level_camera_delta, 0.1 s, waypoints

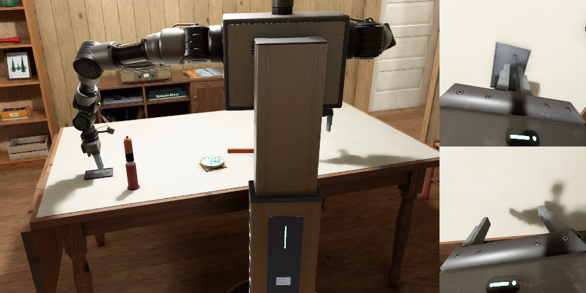R 405 627 1624, 0 100 0, 93 0 36, 103. L -515 709 1495, 15 99 3, 23 0 -97, 14. Base. Camera 1509, -1 39 92, 100 3 0

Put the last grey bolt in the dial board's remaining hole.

R500500500500502500500 L522508504500501499500 B500500500
